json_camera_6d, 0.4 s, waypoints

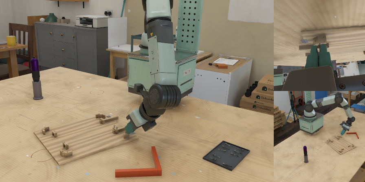R -22 130 959, -46 51 73, -73 25 -64, 6. Camera 485, 2 -95 -33
{"arm": {"position": [-0.022, 0.130, 0.959], "rotation": [0.510, 0.820, -0.258, -0.729, 0.253, -0.636], "gripper": 0.006}}

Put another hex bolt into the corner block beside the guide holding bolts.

{"arm": {"position": [-0.022, 0.132, 0.960], "rotation": [0.510, 0.820, -0.258, -0.728, 0.253, -0.637], "gripper": 0.000}}
